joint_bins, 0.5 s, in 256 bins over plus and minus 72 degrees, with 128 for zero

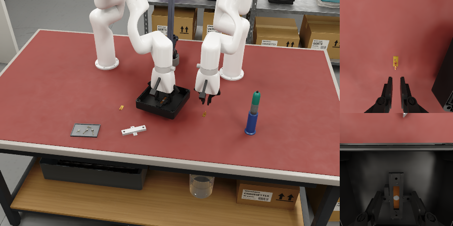R joints 57 17 -9 126 2 37 64, 384 28 823, 2 -1 -100, -30 -95 0, 57. L joints 27 -8 -9 156 -2 32 11, 377 221 829, 0 0 -100, -17 -99 0, 15. Camera 1718 254 1869, -76 -11 -64, -15 99 0

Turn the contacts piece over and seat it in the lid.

128 128 128 128 128 127 129 137 128 128 128 128 128 128 128 44
